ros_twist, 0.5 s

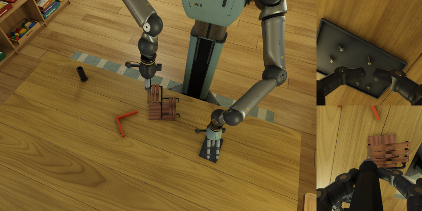R 535 -155 328, 3 -3 -100, -94 -35 -2, 21, tips 0 -22 144, 23 77 145, 0 17 145, -23 78 145. L 562 207 34, 6 2 -100, -93 -36 -7, 9, tips 0 14 129, 23 -103 129, 0 -12 131, -23 -102 129. Base. Camera 1106 123 1143, -50 -20 -85, -37 93 0

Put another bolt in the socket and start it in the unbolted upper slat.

right_twist: {linear: {x: 0.002, y: -0.001, z: -0.008}, angular: {x: 0.00, y: 0.00, z: 0.00}}
right_gripper: {position: 0.007}
right_thumb: {thumb_x: 0.000, thumb_y: 0.000, thumb_z: 0.000}
right_index: {index_x: 0.000, index_y: 0.000, index_z: 0.000}
right_middle: {middle_x: 0.000, middle_y: 0.000, middle_z: 0.000}
right_ring: {ring_x: 0.000, ring_y: 0.000, ring_z: 0.000}
left_twist: {linear: {x: 0.000, y: 0.000, z: 0.000}, angular: {x: 0.00, y: 0.00, z: 0.00}}
left_gripper: {position: 0.008}
left_thumb: {thumb_x: 0.000, thumb_y: 0.000, thumb_z: 0.000}
left_index: {index_x: 0.000, index_y: 0.000, index_z: 0.000}
left_middle: {middle_x: 0.000, middle_y: 0.000, middle_z: 0.000}
left_ring: {ring_x: 0.000, ring_y: 0.000, ring_z: 0.000}
cmd_vel: {linear: {x: 0.000, y: 0.000}, angular: {z: 0.000}}
